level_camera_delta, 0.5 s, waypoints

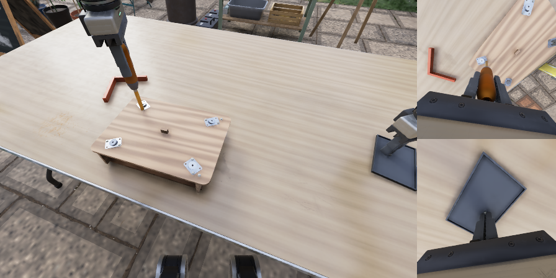R 496 424 295, 0 100 0, -97 0 -25, 2. L -191 239 402, 1 100 1, 17 0 -99, 30. Base. Head 0 52. Camera 439, 0 79 62, 100 0 0

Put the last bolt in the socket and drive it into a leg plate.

R455452504506467506498 L500510501500499499470 B500500500 E499500
